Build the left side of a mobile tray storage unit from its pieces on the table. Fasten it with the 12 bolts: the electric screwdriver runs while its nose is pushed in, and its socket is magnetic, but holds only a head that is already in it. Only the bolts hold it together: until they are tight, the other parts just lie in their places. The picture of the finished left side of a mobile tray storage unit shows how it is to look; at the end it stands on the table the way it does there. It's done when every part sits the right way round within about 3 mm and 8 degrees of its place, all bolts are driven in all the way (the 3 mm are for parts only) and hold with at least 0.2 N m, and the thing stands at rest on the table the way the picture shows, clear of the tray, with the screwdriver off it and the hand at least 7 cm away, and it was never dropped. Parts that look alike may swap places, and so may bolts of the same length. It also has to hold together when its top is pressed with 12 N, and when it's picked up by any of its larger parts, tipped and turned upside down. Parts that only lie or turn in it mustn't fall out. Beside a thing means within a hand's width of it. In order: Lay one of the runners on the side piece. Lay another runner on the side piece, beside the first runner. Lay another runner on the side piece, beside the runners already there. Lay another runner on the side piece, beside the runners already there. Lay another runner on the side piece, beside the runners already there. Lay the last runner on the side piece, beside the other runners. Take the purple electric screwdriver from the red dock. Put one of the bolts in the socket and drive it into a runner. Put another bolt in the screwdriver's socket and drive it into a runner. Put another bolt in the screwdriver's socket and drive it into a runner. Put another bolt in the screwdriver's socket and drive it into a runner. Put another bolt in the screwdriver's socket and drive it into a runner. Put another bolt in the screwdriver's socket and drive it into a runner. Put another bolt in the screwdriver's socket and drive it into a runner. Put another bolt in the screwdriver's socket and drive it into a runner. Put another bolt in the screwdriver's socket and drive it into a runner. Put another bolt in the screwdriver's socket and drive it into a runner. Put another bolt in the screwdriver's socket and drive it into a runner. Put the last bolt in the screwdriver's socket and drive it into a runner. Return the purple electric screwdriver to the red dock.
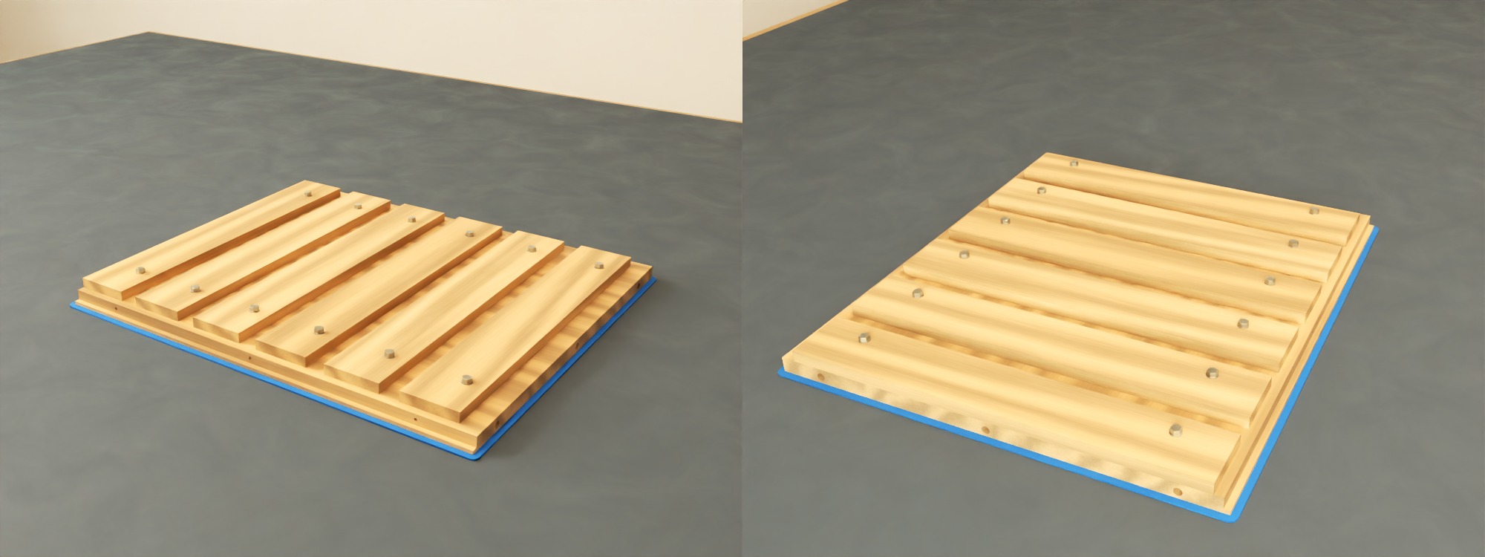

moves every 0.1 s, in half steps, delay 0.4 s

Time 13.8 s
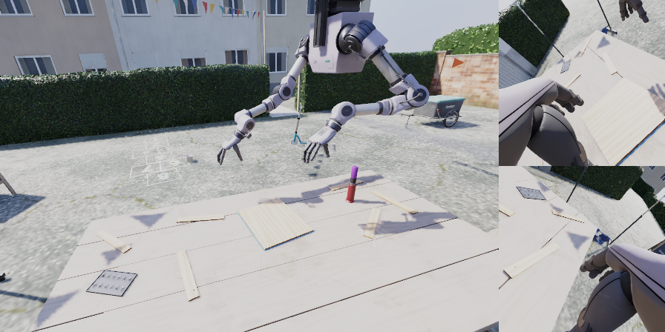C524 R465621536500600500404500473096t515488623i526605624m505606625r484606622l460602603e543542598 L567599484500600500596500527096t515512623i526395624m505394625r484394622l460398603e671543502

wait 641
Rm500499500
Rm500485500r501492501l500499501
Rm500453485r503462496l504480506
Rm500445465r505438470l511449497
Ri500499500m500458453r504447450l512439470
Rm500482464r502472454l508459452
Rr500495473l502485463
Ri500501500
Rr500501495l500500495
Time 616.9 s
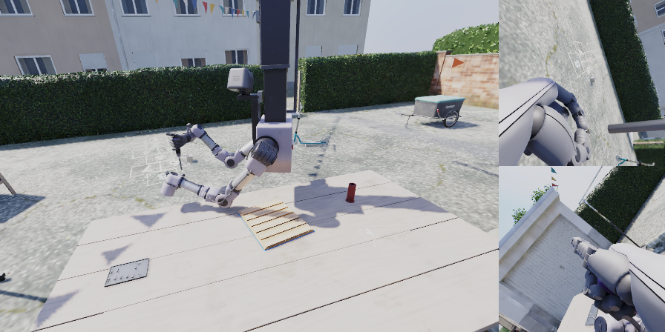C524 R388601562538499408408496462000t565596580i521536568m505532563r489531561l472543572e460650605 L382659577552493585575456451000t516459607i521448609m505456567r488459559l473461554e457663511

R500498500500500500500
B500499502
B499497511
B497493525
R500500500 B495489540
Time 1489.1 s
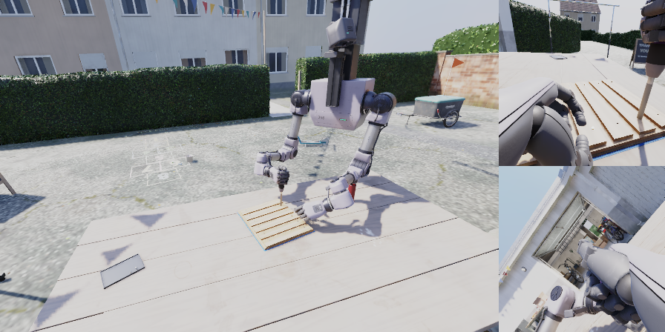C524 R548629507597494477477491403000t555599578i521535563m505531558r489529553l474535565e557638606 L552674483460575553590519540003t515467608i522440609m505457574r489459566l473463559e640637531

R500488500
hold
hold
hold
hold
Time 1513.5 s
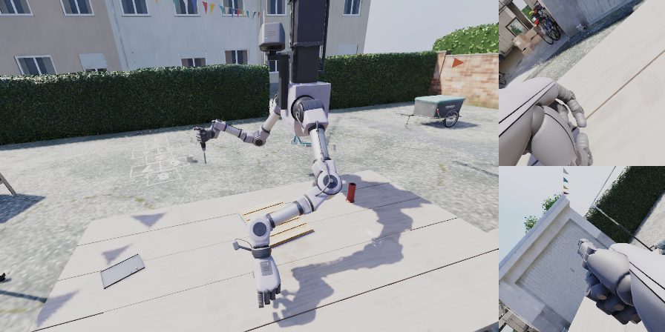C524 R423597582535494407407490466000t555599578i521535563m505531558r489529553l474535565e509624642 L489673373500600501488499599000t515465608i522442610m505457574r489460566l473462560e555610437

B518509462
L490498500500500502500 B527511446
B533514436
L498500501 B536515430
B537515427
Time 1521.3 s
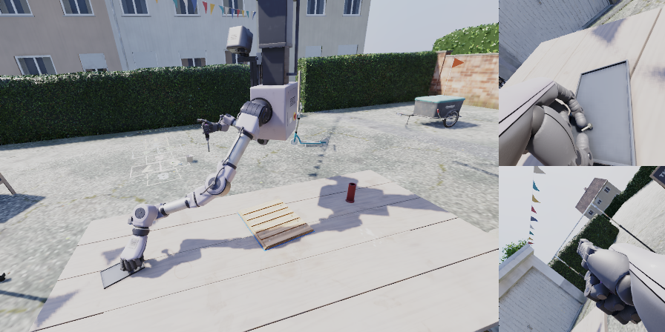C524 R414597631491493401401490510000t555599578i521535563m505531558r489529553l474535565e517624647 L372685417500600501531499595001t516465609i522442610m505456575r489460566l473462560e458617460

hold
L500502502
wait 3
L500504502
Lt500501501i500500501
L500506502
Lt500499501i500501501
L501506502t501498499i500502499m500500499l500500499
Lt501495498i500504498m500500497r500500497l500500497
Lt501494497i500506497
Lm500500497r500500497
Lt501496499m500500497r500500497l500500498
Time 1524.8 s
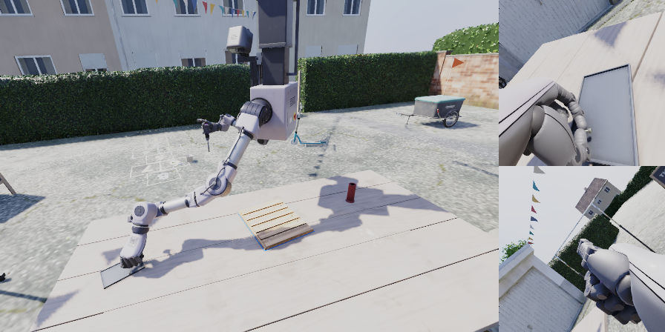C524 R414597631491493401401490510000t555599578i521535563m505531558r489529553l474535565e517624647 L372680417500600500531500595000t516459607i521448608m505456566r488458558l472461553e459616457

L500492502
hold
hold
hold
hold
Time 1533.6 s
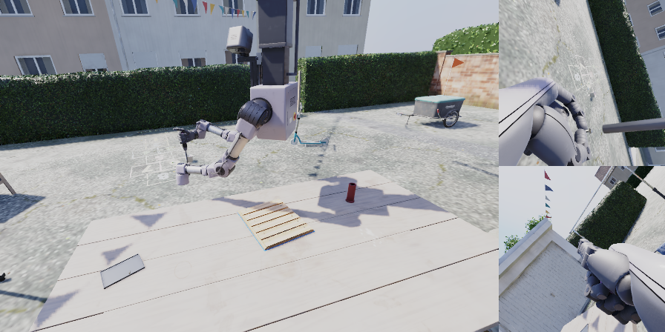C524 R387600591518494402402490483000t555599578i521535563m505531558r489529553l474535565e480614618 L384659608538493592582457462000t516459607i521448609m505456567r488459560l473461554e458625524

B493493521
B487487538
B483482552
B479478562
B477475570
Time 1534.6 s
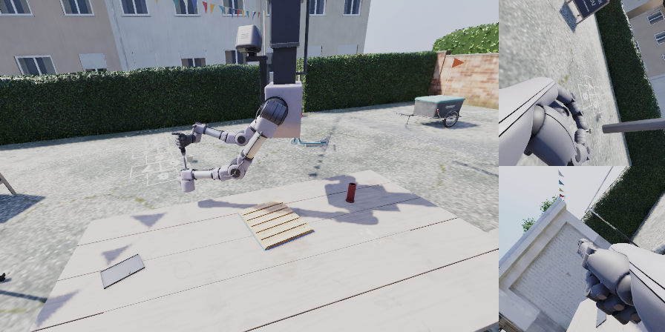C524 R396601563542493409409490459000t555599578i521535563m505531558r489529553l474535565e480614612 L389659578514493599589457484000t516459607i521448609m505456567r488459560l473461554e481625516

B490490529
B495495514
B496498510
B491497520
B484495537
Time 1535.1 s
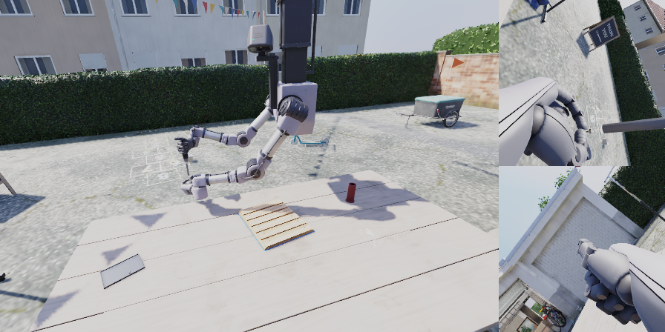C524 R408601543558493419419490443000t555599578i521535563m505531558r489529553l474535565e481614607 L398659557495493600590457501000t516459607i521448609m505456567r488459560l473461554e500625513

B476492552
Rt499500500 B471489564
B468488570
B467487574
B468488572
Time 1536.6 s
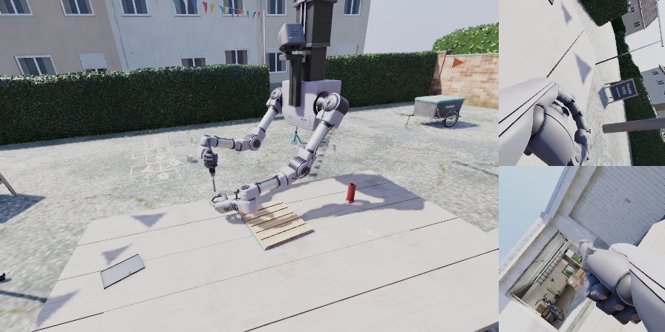C524 R459601498588493453453490412000t554600578i521535563m505532558r489529553l474535565e496614588 L444659506451493587580457542000t516459607i521449609m505456567r488459560l473461554e555625512

B467503569
B466502572
B465503573
B467503571
B471503562
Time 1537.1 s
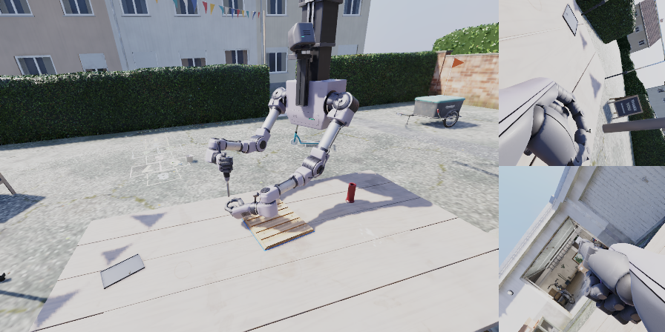C524 R488601483595493470470490405000t555600578i521535563m505532558r489529553l474535565e507614578 L471659488436493577571457555000t516459607i521449609m505456567r488459560l473461554e579625514

B477502550
B483501536
B491501521
hold
hold
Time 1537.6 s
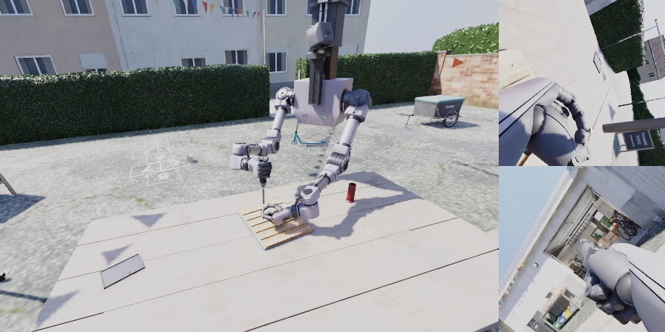C524 R530601472600493494494490401000t555600578i521535563m505532558r489529553l474535565e524614569 L513659473419493559556457571000t516459607i521449608m505456567r488459560l473461554e609625524

hold
hold
hold
hold
hold
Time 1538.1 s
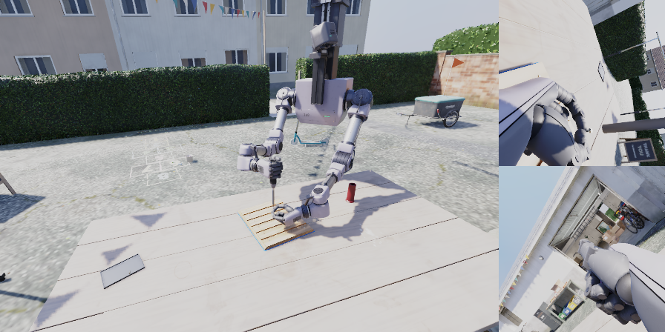C524 R533601471600494496496490401000t555600578i521535563m505532558r489529553l474535565e527614568 L516659472418493557554457572000t516459607i521449608m505456567r488459560l473461554e613625526

hold
hold
hold
hold
hold
hold
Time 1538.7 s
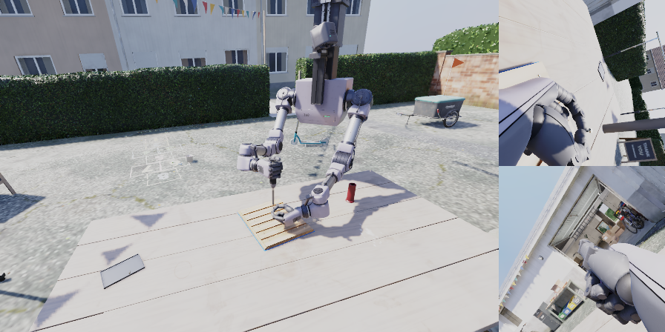C524 R534601471600494496496490401000t555600578i521535563m505532558r489529553l474535565e527614568 L516659472418493557554457572000t516459607i521449608m505456567r488459560l473461554e613625526

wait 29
Lt500497499i500502499
L500498500
hold
L500498500500500498500i500503499
L500498500
L498496500t501497499
L498496500502500499500
hold
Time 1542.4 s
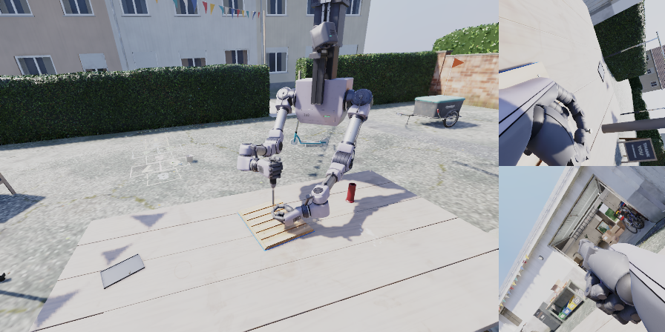C524 R534601471600494496496490401000t555600578i521535563m505532558r489529553l474535565e527614568 L516659472418493557554457572000t515459608i521449609m505456567r488459560l473461554e614625526

L500498500
L500498500
hold
hold
hold
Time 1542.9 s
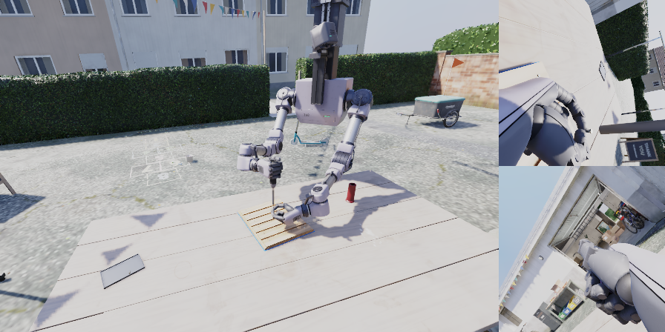C524 R534601471600494496496490401000t555600578i521535563m505532558r489529553l474535565e527614568 L516658472418493557553456572000t515459608i521449609m505456567r488459560l473461554e613625527

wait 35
L502496499503500497500
L502490499505500495500
L500488498505500497500
L498488500
L500490500
L500494500
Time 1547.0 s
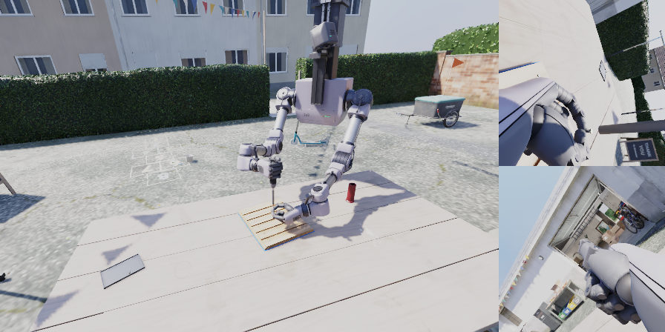C524 R534601471600494496496490401000t555600578i521535563m505532558r489529553l474535565e527614568 L517657471418494557553454571000t515459608i521449609m505456567r488459560l473461554e614626527

L500496500
L498494500
hold
L500496500
hold
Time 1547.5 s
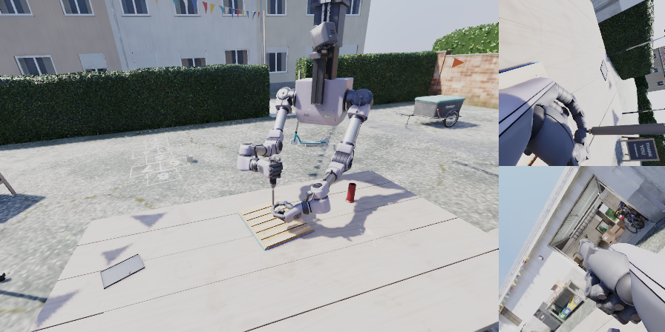C524 R534601471600494496496490401000t555600578i521535563m505532558r489529553l474535565e527614568 L517655471418493556552452571000t515459608i521449609m505456567r488459560l473461554e614626528

Li500503498
hold
hold
hold
hold
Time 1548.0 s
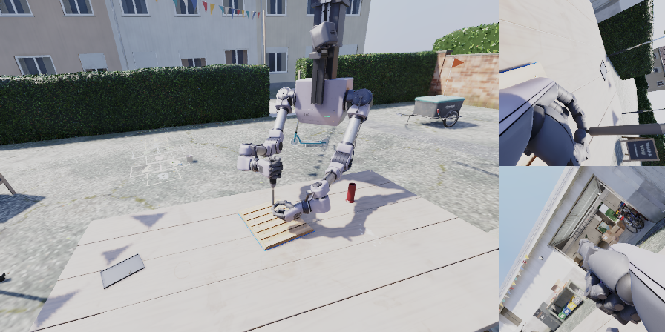C524 R534601471600494496496490401000t555600578i521535563m505532558r489529553l474535565e527614568 L517654471418493557552452571000t515458608i521449609m505456567r488459560l473461554e614626528

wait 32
L500498500
hold
Lt501498499i500502499
Lt500499500i500501500
Lt500501500i500499500
hold
Lt500502500i500498500
Lt500502500
Lt500505500i500495500
Lt501506500i501494500m500500504r500501503l500501503
Lm500500505r500501505l500501504
Lm500500505l500501504
Li500499500m500500504r500500503l500500503
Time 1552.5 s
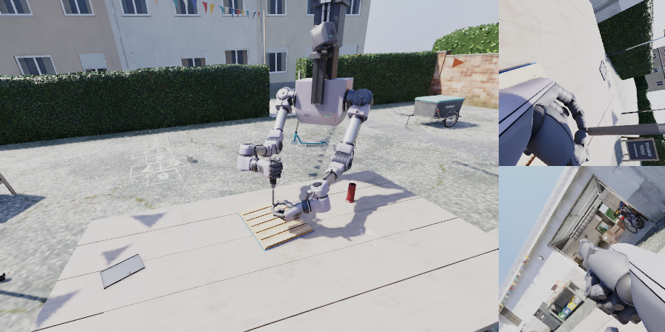C524 R534601471600494496496490401000t555600578i521535563m505532558r489529553l474535565e527614568 L517654471418493557552452571000t515461608i521447610m505456567r488459560l473461554e614626529

Lt500501500r500500502
hold
L504502499l500500501
L510502500
L518502502498500501500
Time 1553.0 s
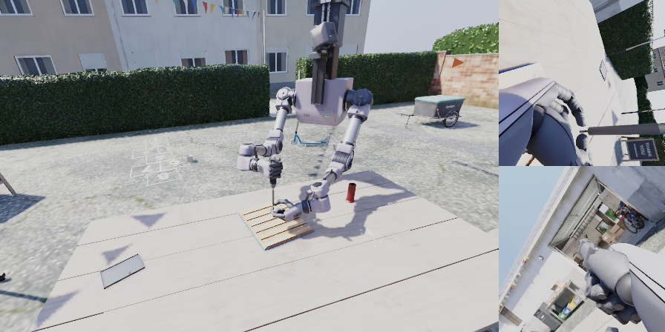C524 R534601471600494496496490401000t555600578i521535563m505532558r489529553l474535565e527614568 L517654471418493557552452571003t516466608i522441609m505456573r489460565l473462558e614626529

R501502504 L521504505494502501500
R503506515 L525508508488502499500
R504512534500502500500 L528510513480504499500
R509520558500504500500 L530514520473504502500
R514530579500504500500 L528514527465506502500
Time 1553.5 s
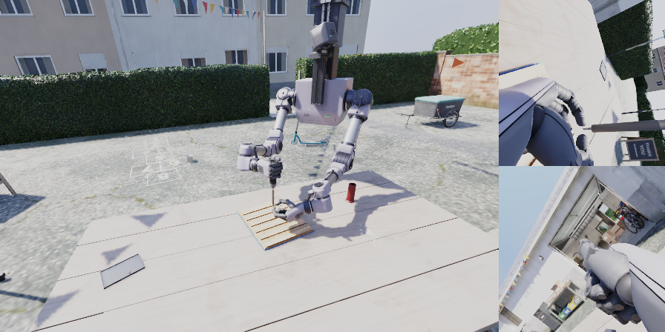C524 R534601472600494496496490401000t555600578i521535563m505532558r489529553l474535565e527614568 L520655472418495557553455572003t516467608i522441609m505456574r489460566l473462560e616628530

R518532595500504502500 L526516535456508502500
R518534603500504502500 L527518540451510500500
R517538607500504500500 L528520544446510501500
R516540605500504500500 L525520547446510501500
R515538600500504500500 L525518547446510501500
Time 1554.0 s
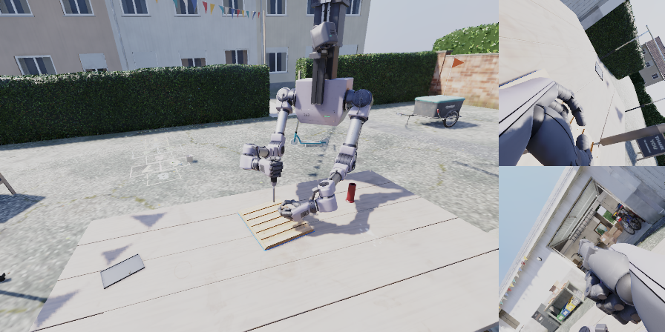C524 R537607487600494493492490401000t555600578i521535563m505532558r489529553l474535565e534627583 L527659478421510560556475579003t516467608i522441609m505456574r489460566l473462560e622632536

R512536587500504500500 L524518545448510502500
R511536573 L524518543451510500500
R507534549498500500500 L522516538456508502500
R504530526498500500500 L520514529461506501500
R502524511 L517512525467506500500
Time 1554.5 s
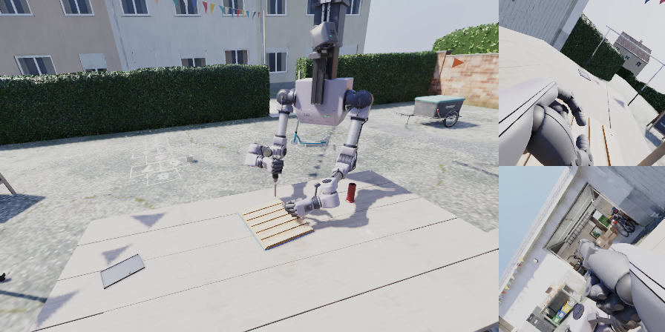C524 R541616513599494488487491401000t555600578i521535563m505532558r489529553l474535565e540637611 L535665489426538555563514576003t516467608i522441609m505456574r489460566l473462560e629637548

R500518502 L512510519477506501500
R498510500 L507506514487504501500
R499504498 L503502505494502501500
hold
hold
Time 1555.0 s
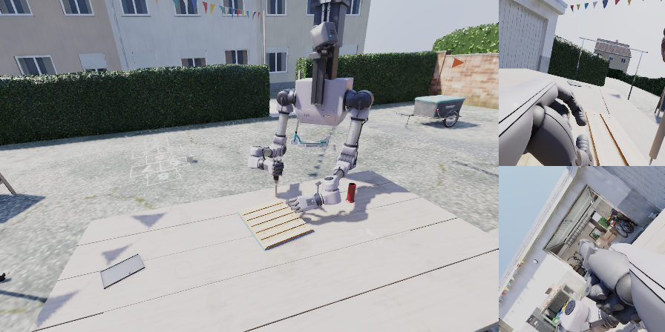C524 R542624520599493487487490401000t555600578i521535563m505532558r489529553l474535565e541638620 L540669497428554544568538563003t516467608i522441609m505456574r489460566l473462560e633638557

hold
hold
hold
hold
hold
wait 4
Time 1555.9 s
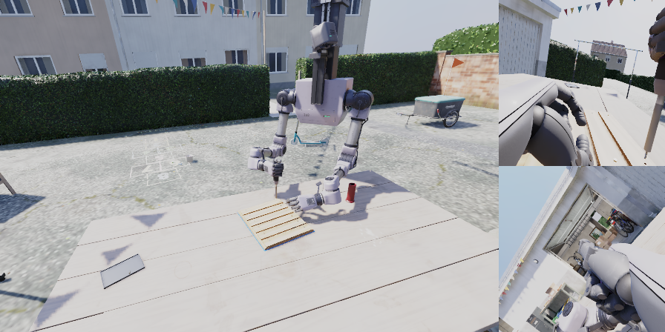C524 R542624520599493487487490401000t555600578i521535563m505532558r489529553l474535565e541638620 L540669497428555543568539562003t516467608i522441609m505456574r489460566l473462560e634638557

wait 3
R500502502
R499506504
R499508504
R500506502
R500504500
R500504500
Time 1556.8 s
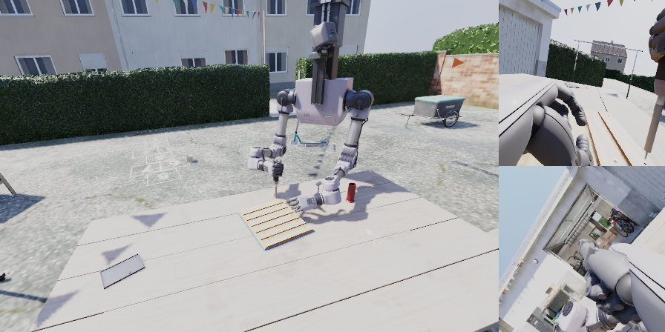C524 R542625521599493487487490401000t555600578i521535563m505532558r489529553l474535565e541638620 L540669497428555543568539562003t516467608i522441609m505456574r489460566l473462560e634638557

hold
R500502500
R500502500
R500504500
hold
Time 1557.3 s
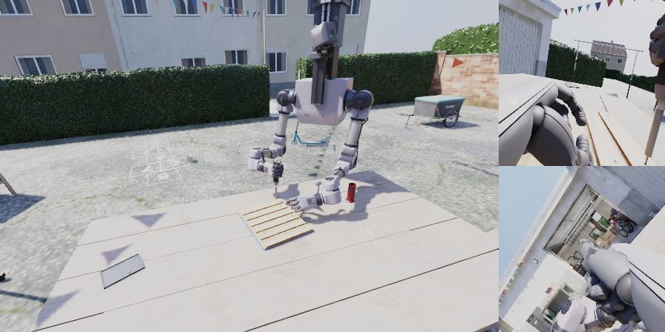C524 R542626521599493487487490401000t555600578i521535563m505532558r489529553l474535565e541638620 L540669497428555543568539562003t516467608i522441609m505456574r489460566l473462560e634638557

hold
hold
hold
hold
hold
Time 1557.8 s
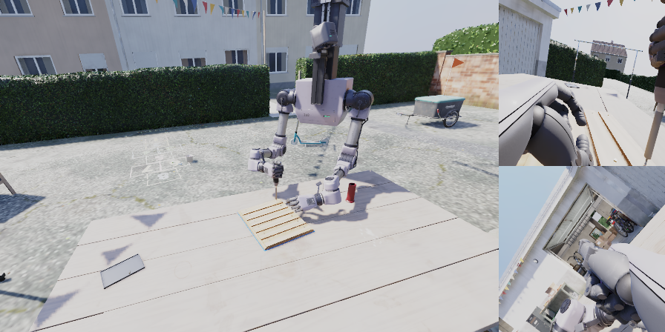C524 R542627521599493487487490401000t555600578i521535563m505532558r489529553l474535565e541638620 L540669497428555543568539562003t516467608i522441609m505456574r489460566l473462560e634638557

R498502500
R498506500
R500510500
R500510500
R500508500
R500510500
R500510500
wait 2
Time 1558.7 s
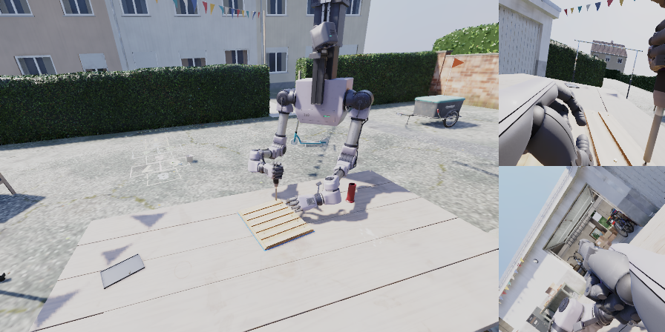C524 R542629521599493487487490401000t555600578i521535563m505532558r489529553l474535565e541638620 L540669497428555543568540562003t516467608i522441609m505456574r489460566l473462560e634638557

hold
R500508502
hold
hold
hold
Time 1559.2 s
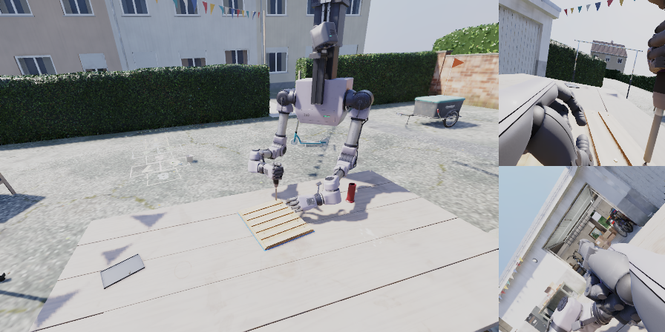C524 R542629521599494487487490401000t555600578i521535563m505532558r489529553l474535565e541638620 L540669497428555543568539562003t516467608i522441609m505456574r489460566l473462560e634638557

hold
R498508501
hold
hold
R500508500t502499501
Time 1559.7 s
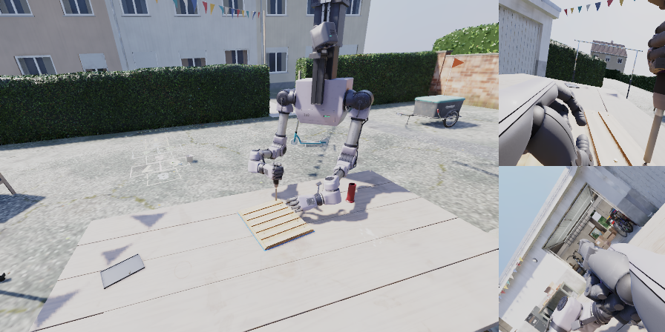C524 R542630521599494487487490401000t555600578i521535563m505532558r489529553l474535565e541638620 L540669497428555543568539562003t516467608i522441609m505456574r489460566l473462560e634638557

Rt505498501
Rt507497501
Rt507497501
Rt504498501
R498508501
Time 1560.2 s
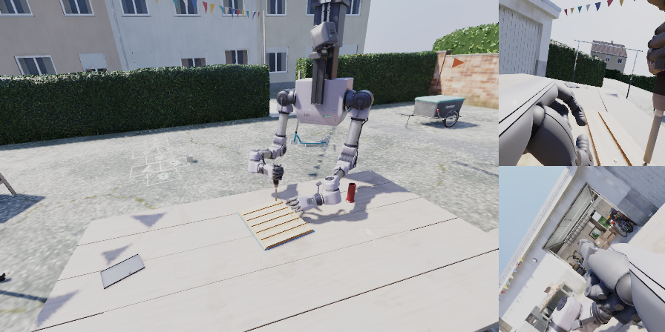C524 R542630521599494487487490401000t558599579i521535563m505532558r489529553l474535565e541638620 L540669497428555543568540562003t516467608i522441609m505456574r489460566l473462560e634638557

hold
hold
hold
hold
hold
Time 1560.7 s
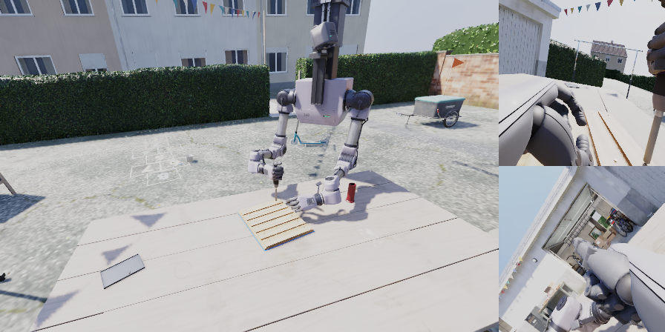C524 R542630521599494487487490401000t563596580i521535563m505532558r489529553l474535565e541638620 L540669497428555543568540562003t516467608i522441609m505456574r489460566l473462560e634638557

R500508502
hold
hold
hold
R498508501
